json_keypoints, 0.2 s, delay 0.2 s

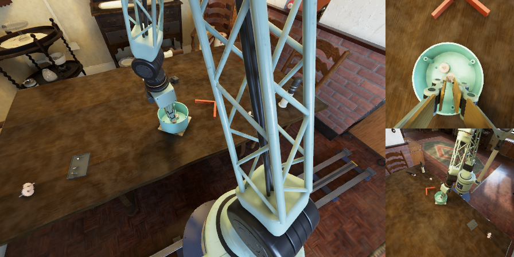R 587 64 84, 16 -16 -97, -98 -13 -14, 16. Base. Camera 48 180 669, 56 -25 -79, -41 -91 0
{"arm": {"points": [568.0, 83.0, 200.4, 605.1, 66.0, 86.1, 569.8, 61.2, 81.1]}, "base": [0.0, 0.0, 0.000]}

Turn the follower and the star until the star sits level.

{"arm": {"points": [562.2, 80.4, 199.9, 596.1, 72.9, 83.7, 570.4, 47.7, 83.4]}}
